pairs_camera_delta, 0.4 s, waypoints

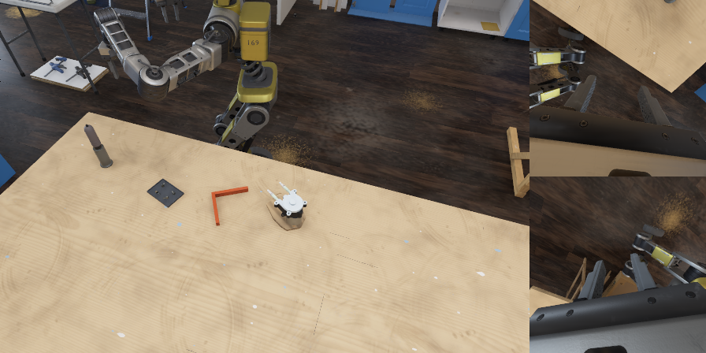R -427 -726 1606, 1 65 76, 90 -33 27, 40. L -505 -373 1279, 1 64 77, -100 1 0, 66. Base. Camera 1002, -1 -65 -76

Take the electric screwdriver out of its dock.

R: position x=+0 y=+0 z=+0 grip=+1 | L: position x=-63 y=+60 z=-80 rotation rx=-0.4 ry=-17.1 rz=-20.1
